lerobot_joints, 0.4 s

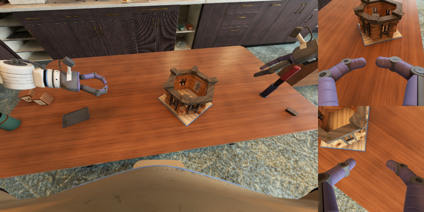R joints 125 63 -112 77 -74 26 157, 479 -442 299, 37 34 -87, 67 -74 0, 55, tips 0 -36 146, 0 35 147. L joints 61 72 -55 116 -43 18 162, 424 216 270, 36 -79 -51, -91 -41 0, 15, tips 0 16 130, 0 -16 130. Torso joints 489. Base. Head 0 55. Camera 94 -2 587, 57 0 -82, 0 -100 0
{"right_j1.pos": 125.3, "right_j2.pos": 63.0, "right_j3.pos": -112.1, "right_j4.pos": 77.3, "right_j5.pos": -73.8, "right_j6.pos": 26.5, "right_j7.pos": 157.3, "right_grip.pos": 43, "right_thumb_x.pos": 0.0, "right_thumb_y.pos": -35.7, "right_thumb_z.pos": 145.7, "right_index_x.pos": 0.0, "right_index_y.pos": 35.4, "right_index_z.pos": 146.9, "left_j1.pos": 60.7, "left_j2.pos": 72.4, "left_j3.pos": -54.7, "left_j4.pos": 116.3, "left_j5.pos": -43.1, "left_j6.pos": 17.7, "left_j7.pos": 162.4, "left_grip.pos": 12, "left_thumb_x.pos": 0.0, "left_thumb_y.pos": 15.6, "left_thumb_z.pos": 130.3, "left_index_x.pos": 0.0, "left_index_y.pos": -15.6, "left_index_z.pos": 130.5, "t1.pos": 489.2, "forward.pos": 0.0, "left.pos": 0.0, "turn_left.pos": 0.0, "pan.pos": 0.0, "tilt.pos": 55.1}

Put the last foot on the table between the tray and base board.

{"right_j1.pos": 125.4, "right_j2.pos": 62.8, "right_j3.pos": -111.9, "right_j4.pos": 77.7, "right_j5.pos": -73.8, "right_j6.pos": 26.2, "right_j7.pos": 157.8, "right_grip.pos": 43, "right_thumb_x.pos": 0.0, "right_thumb_y.pos": -35.2, "right_thumb_z.pos": 145.8, "right_index_x.pos": 0.0, "right_index_y.pos": 35.3, "right_index_z.pos": 146.9, "left_j1.pos": 60.5, "left_j2.pos": 72.7, "left_j3.pos": -54.7, "left_j4.pos": 115.9, "left_j5.pos": -42.9, "left_j6.pos": 18.3, "left_j7.pos": 162.0, "left_grip.pos": 11, "left_thumb_x.pos": 0.0, "left_thumb_y.pos": 15.6, "left_thumb_z.pos": 130.3, "left_index_x.pos": 0.0, "left_index_y.pos": -15.1, "left_index_z.pos": 130.8, "t1.pos": 489.2, "forward.pos": -6.1, "left.pos": -57.1, "turn_left.pos": -1.9, "pan.pos": 0.1, "tilt.pos": 55.1}
